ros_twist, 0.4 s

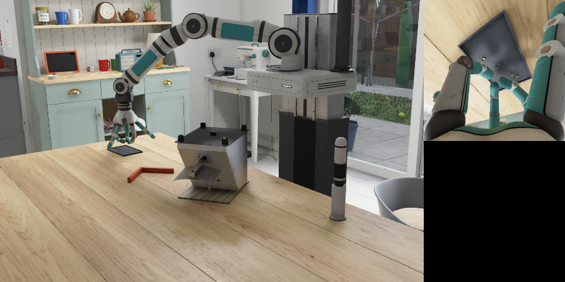R 526 -490 32, 0 0 -100, 16 -99 0, 16, tips 0 -16 132, 112 -36 130, 10 13 133, -9 13 133, -113 -37 129. Base. Camera 1396 1487 571, -54 -81 -24, -83 56 -2

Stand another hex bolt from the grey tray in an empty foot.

twist: {linear: {x: 0.007, y: 0.003, z: -0.014}, angular: {x: 0.00, y: 0.00, z: 0.00}}
gripper: {position: 0.016}
thumb: {thumb_x: 0.000, thumb_y: 0.000, thumb_z: 0.000}
index: {index_x: 0.000, index_y: 0.000, index_z: 0.000}
middle: {middle_x: 0.000, middle_y: 0.000, middle_z: 0.000}
ring: {ring_x: 0.000, ring_y: 0.000, ring_z: 0.000}
little: {little_x: 0.000, little_y: 0.000, little_z: 0.000}
cmd_vel: {linear: {x: 0.000, y: 0.000}, angular: {z: 0.000}}
